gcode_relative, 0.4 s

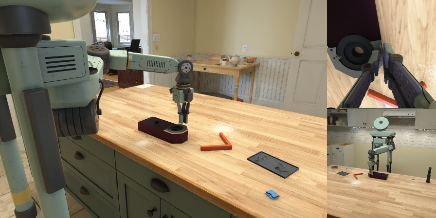R 772 87 840, 0 0 -100, 99 -17 0, 6. Base. Camera -4 -515 1222, 69 65 -32, 68 -73 -1

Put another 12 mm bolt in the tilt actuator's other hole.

G91 G1 X-0.9 Y-1.0 Z-5.4 A0.0 B0.0 C0.0 S0.0
